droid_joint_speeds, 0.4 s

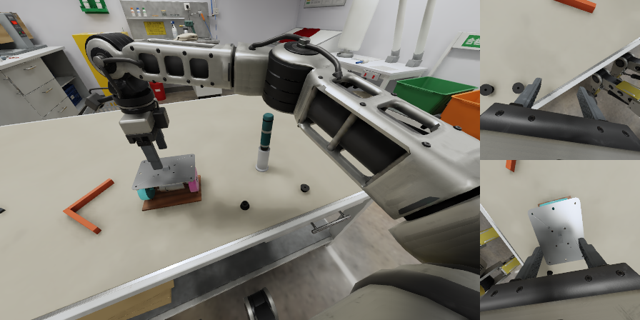R joints 101 0 -91 65 -80 94 -16, 482 50 156, 0 0 -100, 99 -15 0, 70. L joints 91 120 -96 117 -71 67 -51, 277 456 77, 34 -33 -88, -68 -73 0, 70. Torso joints 293. Base. Head -21 42. Camera 118 -30 413, 70 -26 -67, -35 -94 0

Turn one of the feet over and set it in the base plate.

[0.01, 0.00, 0.00, -0.01, 0.01, 0.01, 0.00, 0.37, -0.02, -0.16, -0.01, -0.54, 0.00, -0.11, 0.14, 0.36, -0.005, 0.000, 0.000, 0.000, 0.00, 0.00]
